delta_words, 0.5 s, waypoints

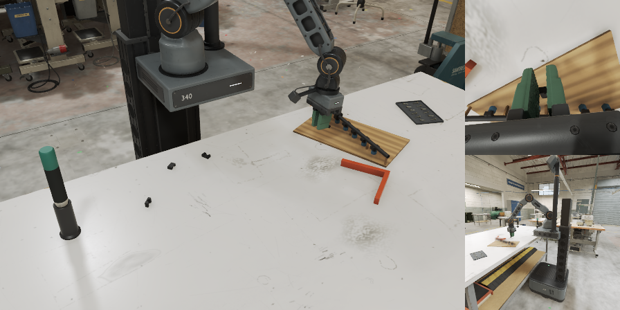R 255 657 1122, -6 100 -4, -49 0 87, 13. Base. Camera 732, 0 57 82, 100 1 0

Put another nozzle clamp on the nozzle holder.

R right 62 down 11 away 53 tipaway 11 cw 7 tipright 21 close 13 B500500500
